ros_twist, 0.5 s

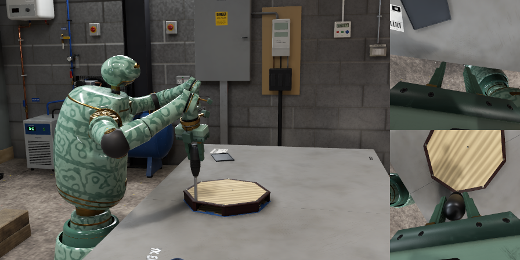R 459 -342 963, 13 24 -96, 87 -49 0, 36. L 467 331 940, 0 0 -100, -34 -94 0, 40. Base. Camera 417 -1952 1373, 3 98 -19, 100 -3 -2

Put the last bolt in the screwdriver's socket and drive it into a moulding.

right_twist: {linear: {x: 0.000, y: 0.000, z: -0.001}, angular: {x: 0.00, y: 0.00, z: 0.00}}
right_gripper: {position: 0.026}
left_twist: {linear: {x: 0.000, y: 0.000, z: 0.000}, angular: {x: 0.00, y: 0.00, z: 0.00}}
left_gripper: {position: 0.040}
cmd_vel: {linear: {x: 0.000, y: 0.000}, angular: {z: 0.000}}
